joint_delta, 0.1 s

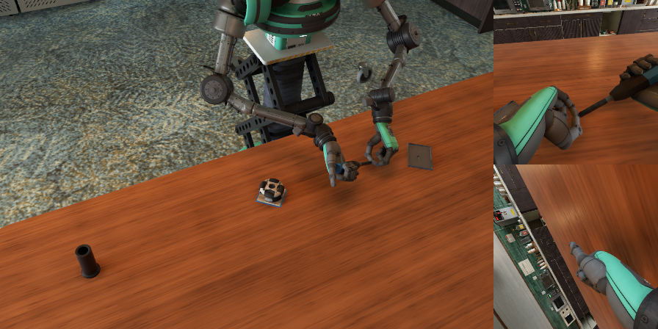R joints 21 29 -51 97 127 45 62, 578 -108 894, 86 29 41, 49 -34 -80, 0, tips 65 95 80, 22 45 77, 5 43 76, -12 40 73, -29 52 77. L joints 32 36 -59 103 12 -47 88, 499 27 788, 11 -53 -84, -98 -20 0, 0, tips 17 -39 106, 19 -52 107, 7 -45 63, -11 -43 56, -22 -41 51. Torso joints 280. Base. Camera 1253 -804 1810, -63 32 -70, 44 90 2

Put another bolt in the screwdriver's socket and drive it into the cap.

R499492500498500505501500t499501500i500500498m500501497r501501498l500500500 L501497499501499499500500t501492495i502508494m500500500r500500500l501500501
